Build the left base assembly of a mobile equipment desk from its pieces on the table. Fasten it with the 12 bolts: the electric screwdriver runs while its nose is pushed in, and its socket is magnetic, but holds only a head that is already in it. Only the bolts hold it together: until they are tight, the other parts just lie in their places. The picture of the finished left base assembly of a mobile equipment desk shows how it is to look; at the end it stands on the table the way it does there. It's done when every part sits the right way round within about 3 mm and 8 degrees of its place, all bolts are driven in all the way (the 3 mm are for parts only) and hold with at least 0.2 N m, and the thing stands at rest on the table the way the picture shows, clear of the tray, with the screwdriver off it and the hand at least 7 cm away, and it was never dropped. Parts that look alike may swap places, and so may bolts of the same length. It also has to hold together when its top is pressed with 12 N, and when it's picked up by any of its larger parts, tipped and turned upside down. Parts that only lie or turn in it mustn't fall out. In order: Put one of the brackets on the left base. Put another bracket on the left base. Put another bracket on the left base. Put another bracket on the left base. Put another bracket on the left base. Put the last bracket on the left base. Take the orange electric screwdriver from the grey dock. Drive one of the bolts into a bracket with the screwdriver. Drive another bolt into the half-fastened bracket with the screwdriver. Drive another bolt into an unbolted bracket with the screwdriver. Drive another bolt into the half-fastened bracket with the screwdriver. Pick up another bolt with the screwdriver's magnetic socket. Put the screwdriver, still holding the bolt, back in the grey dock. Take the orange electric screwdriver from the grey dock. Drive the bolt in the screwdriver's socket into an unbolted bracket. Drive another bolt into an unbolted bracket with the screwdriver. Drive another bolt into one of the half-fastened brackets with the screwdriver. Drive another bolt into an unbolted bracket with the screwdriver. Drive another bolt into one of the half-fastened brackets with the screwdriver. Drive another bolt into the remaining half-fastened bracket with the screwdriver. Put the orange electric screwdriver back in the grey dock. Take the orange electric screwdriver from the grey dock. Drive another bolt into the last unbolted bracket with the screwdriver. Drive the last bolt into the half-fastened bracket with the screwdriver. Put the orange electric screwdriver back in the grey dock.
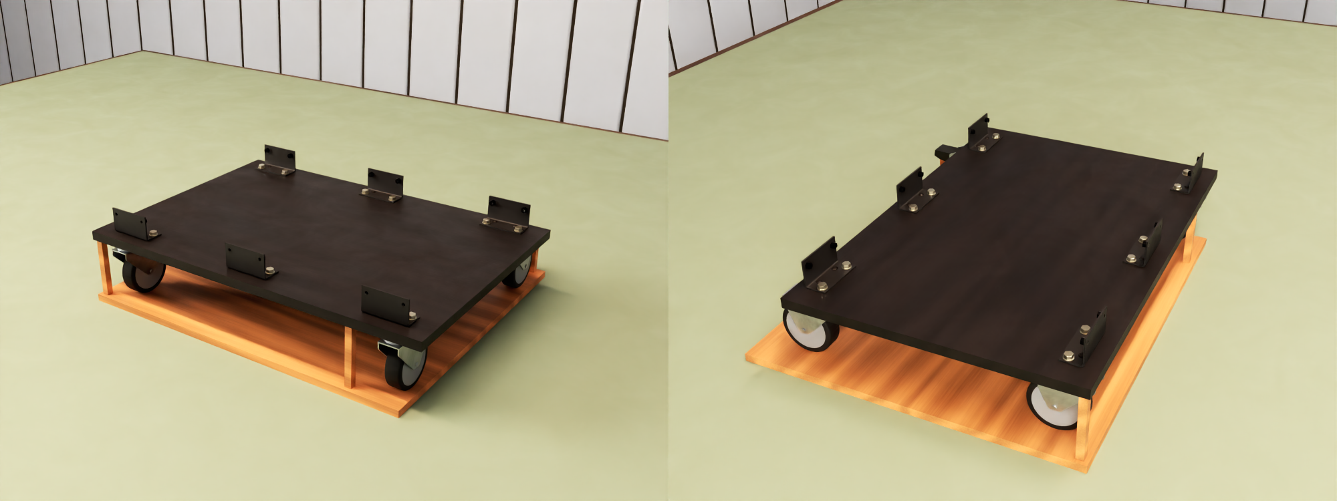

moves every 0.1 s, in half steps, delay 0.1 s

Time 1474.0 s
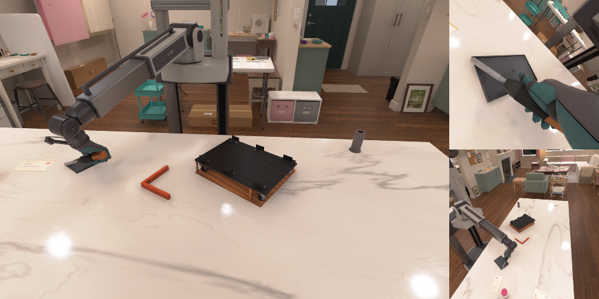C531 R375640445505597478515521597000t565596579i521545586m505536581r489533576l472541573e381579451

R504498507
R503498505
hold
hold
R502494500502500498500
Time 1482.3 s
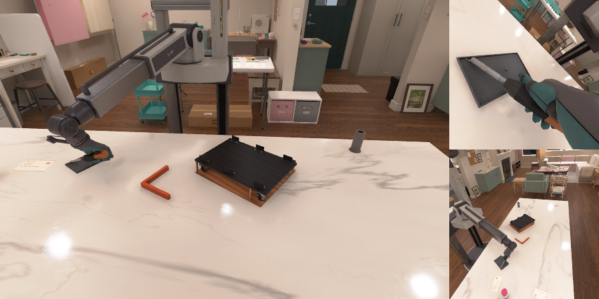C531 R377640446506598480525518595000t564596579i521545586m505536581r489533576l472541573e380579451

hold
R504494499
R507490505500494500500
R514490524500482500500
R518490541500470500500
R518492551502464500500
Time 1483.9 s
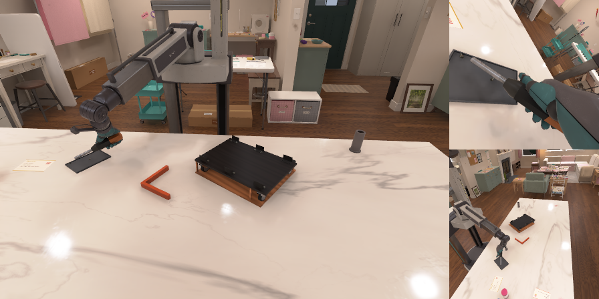C531 R382636468516598487468518593000t564596579i521545586m505536581r489533576l472541573e396574472

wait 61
R500498498
R501498494500504500500
R502498483500512500500
R505498466500524500500
R506498454500532500500
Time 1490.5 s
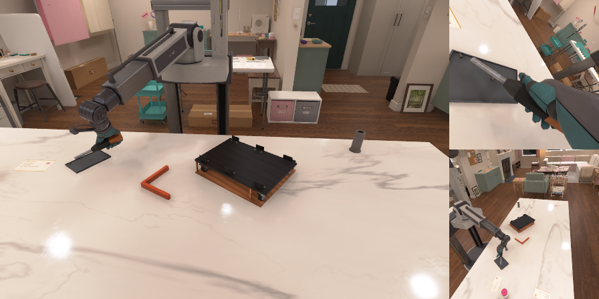C531 R383636467516598486472518594000t564596579i521545586m505536581r489533576l472541573e395574470

R503498448500536500500
R498498445500538500500
R494500446500538500500
R490500447500538500500
R488502449500536500500
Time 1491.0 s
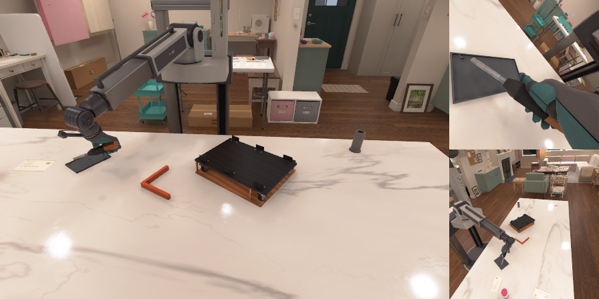C531 R383636453510598482505518598000t564596579i521545586m505536581r489533576l472541573e389575456

R488502456500530500500
R492498473498518500500
R497496488
hold
R500498500500500500500
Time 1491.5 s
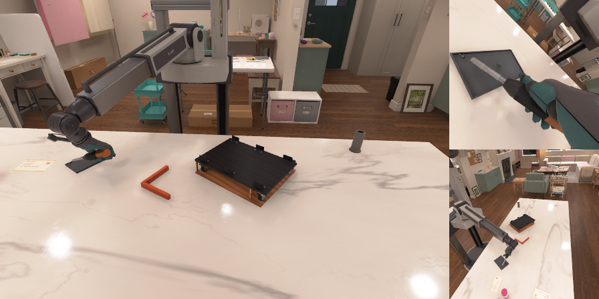C531 R381636443506598480527518595000t564596579i521545586m505536581r489533576l472541573e383576448

hold
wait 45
R494504501
R488514503
R484516504
R484514504
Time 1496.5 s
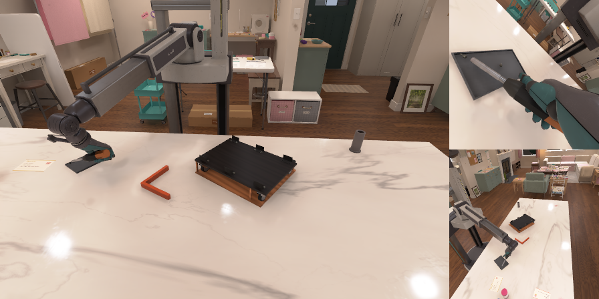C531 R380638444506598480527518595000t564596579i521545586m505536581r489533576l472541573e382577449

R484510504
R488504503
R492500502
R494498501
hold
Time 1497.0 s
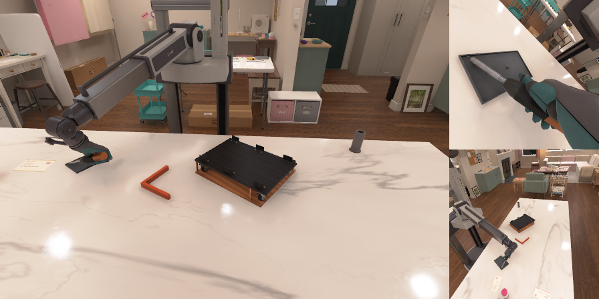C531 R376640445506598480527518595000t564596579i521545586m505536581r489533576l472541573e379579449

R498498502
hold
R501498504
hold
R500496502
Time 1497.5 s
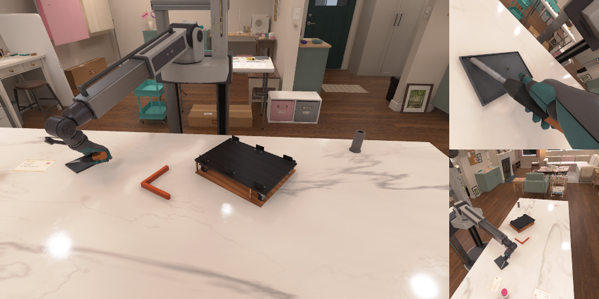C531 R376640445506598480527518595000t564596579i521545586m505536581r489533576l472541573e379579450

hold
hold
R502496500
R506492501
R511490512500490500500
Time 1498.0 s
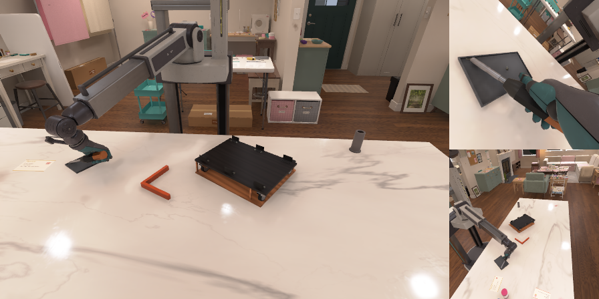C531 R376640445506598480527518595000t564597579i521545586m505536581r489533576l472541573e379579450

R517490531500474500500
R520490543500464500500
R521490548502462500500
R515492550502462502500
R509492549500462502500
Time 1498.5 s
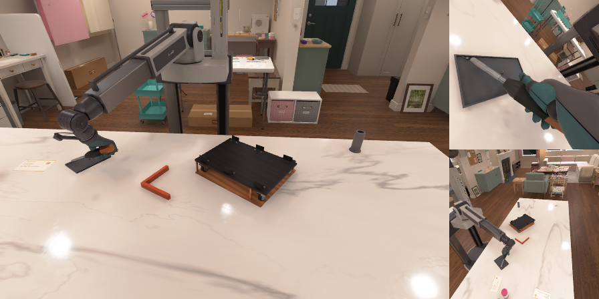C531 R381638454511598481504518598000t564596579i521545586m505536581r489533576l472541573e387577457

R505492550500462500500
R501494551500464500500
R501494541502472502500
R501494522502482502500
R500496510
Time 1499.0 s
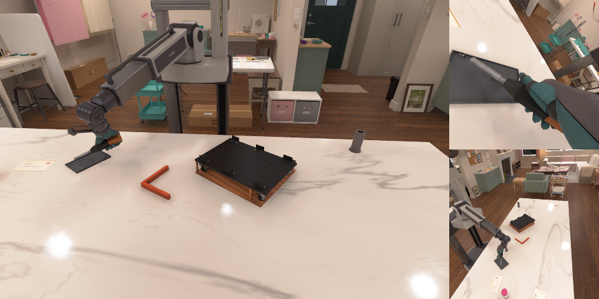C531 R382636467517598486472518594000t564597579i521545586m505536581r489533576l472541573e395575471

hold
hold
hold
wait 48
R500498498498500500500
R497500497494502499500
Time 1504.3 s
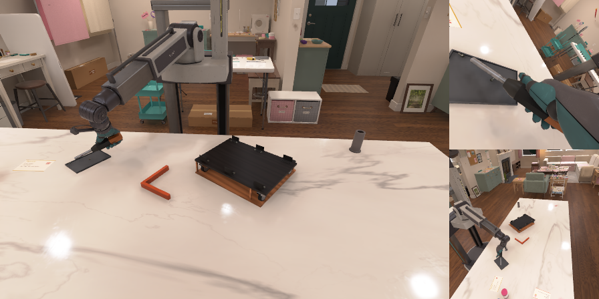C531 R382636469517598487469518593000t564596579i521545586m505536581r489533576l472541573e395575472

R492504494485506495500
R490506492480508494500
R492506494481506496500
R494504493481506496500
R494504493482508494500
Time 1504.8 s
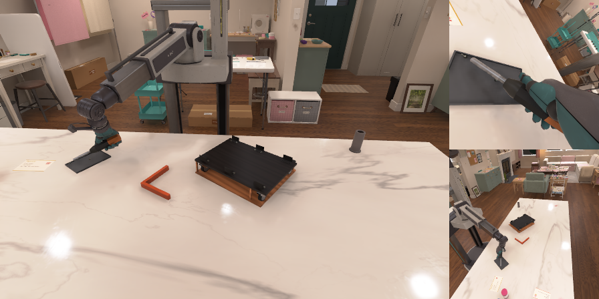C531 R381638467519595474473531591000t564597579i521545586m505536581r489533576l472541573e392574477

R492506494487506495500
R490506494491502498500
R489504496
R491500498
R493500497
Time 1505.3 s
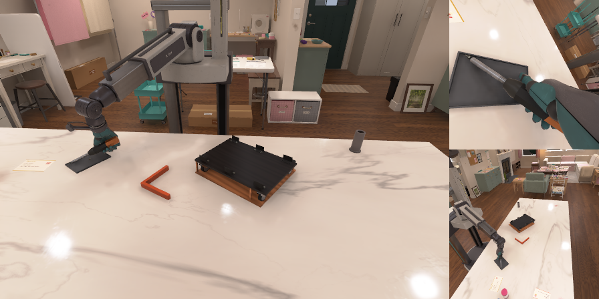C531 R379639465522590463478541588000t564597579i521545586m505536581r489533576l472541573e388575480

R494500501500496500500
R489498515500484500500
R484496530500472500500i500498495
R483496533500470500500
R485496524500476502500
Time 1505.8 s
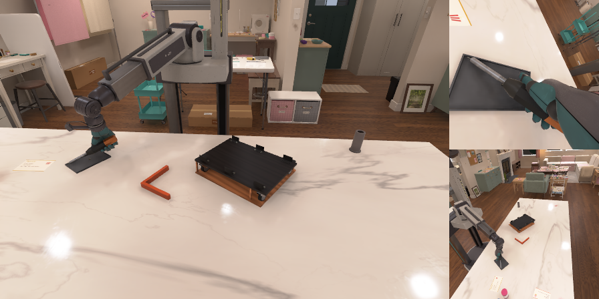C531 R376639468526590466468542585000t564597579i521545586m505536581r489533576l472541573e387574483

R490498510500486502500
R494500499
hold
R497500497
R495504497
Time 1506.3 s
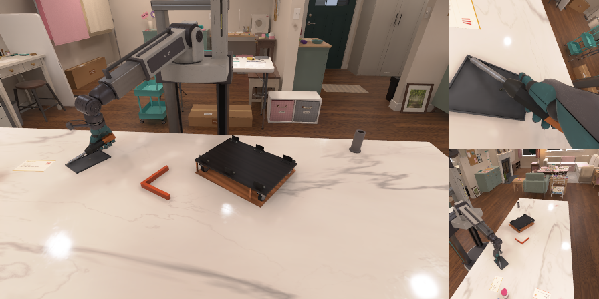C531 R374639471529590469458542581000t564597579i521545586m505536581r489533576l472541573e386574486

R495506497
R495506497502498500500
R493506497
R493506497r500499495
Ri500498495
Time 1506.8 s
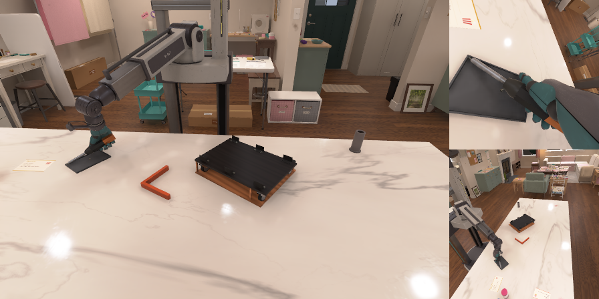C531 R373640471528591469457541581000t564597579i521545586m505536581r489533576l472541573e386575486

R493504495
hold
R493502495
R493502495
R493502497
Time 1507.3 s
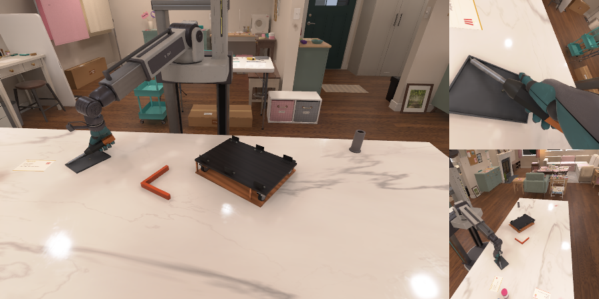C531 R373641471528591469457541580000t565596579i521544586m505536581r489533576l472541573e386576486

R496500499
hold
R498500498
R500498498
R500496500
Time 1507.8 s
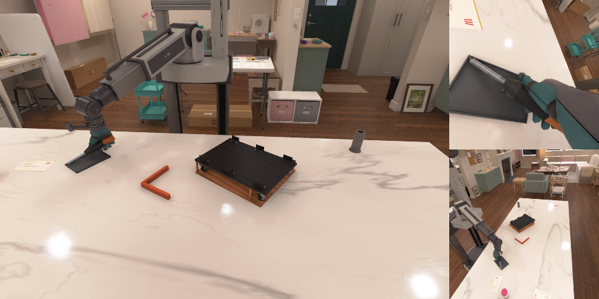C531 R373641471528591469457541580000t565596579i521544586m505536581r489533576l472541573e386576486

R502492500
R504488501502502498500
R513486501
R520484499
R524482497
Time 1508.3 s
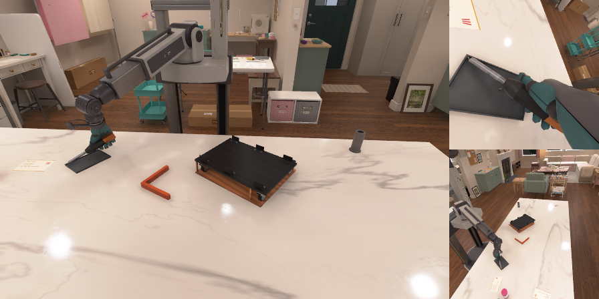C531 R375638472529591469458541581000t565596579i521544586m505536581r489532576l472541573e387574487

R526482496
R521486495
R516490496
R508496498
R504498499
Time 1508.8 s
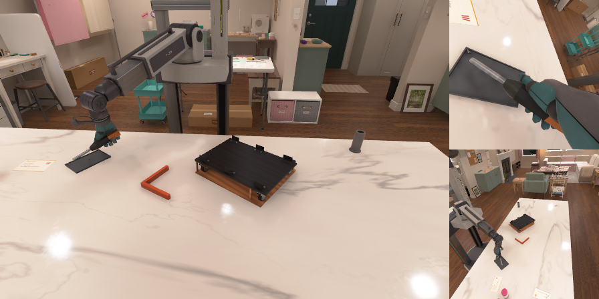C531 R381635471529591469458541581000t565596579i521544586m505536581r489532576l472541573e392570486

hold
hold
hold
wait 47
R501498496500504500500
R504498489500508500500
